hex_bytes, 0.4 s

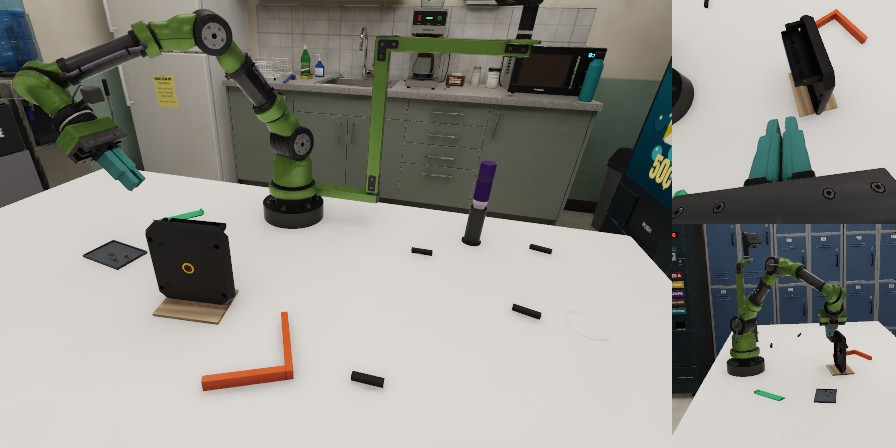R -376 257 646, 65 75 -15, -23 0 -97, 6. Camera 468, 1 47 89, 100 -3 0

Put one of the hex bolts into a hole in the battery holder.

A919469F8889B3C78FF0B
